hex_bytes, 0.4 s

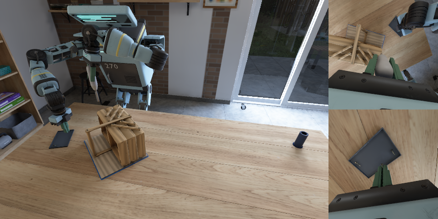R -567 654 796, 0 100 0, 28 0 96, 2. L -363 344 824, -19 97 -14, -61 -1 80, 33. Base. Camera 1468, 0 54 84, 100 0 0

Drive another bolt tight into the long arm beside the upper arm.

7F27FD7AC8067FDBA8F5FB3F9328A3800800800FF9800800800
